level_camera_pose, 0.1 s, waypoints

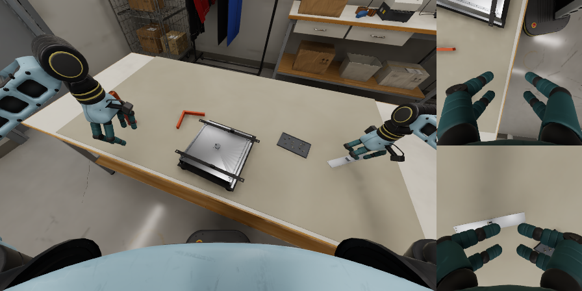R 561 513 306, 0 100 0, -100 0 -6, 22, tips 19 -19 109, 19 19 109, -19 19 109, -19 -19 109. L -303 356 297, -1 100 0, -18 0 -98, 50, tips 19 33 131, 19 -33 131, -19 -33 131, -19 33 131. Base. Head 0 55. Camera 606, 0 82 57, 100 0 0
R640628327500600500400500494022t500500500i500500500m500500500r500500500 L424589324499600500482500402050t500500500i500500500m500500500r500500500 B500500500 E500500

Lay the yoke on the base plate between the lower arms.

R640628327500600499400500493021m500501500 L424589324500600500482500402050 B482447544 E497500
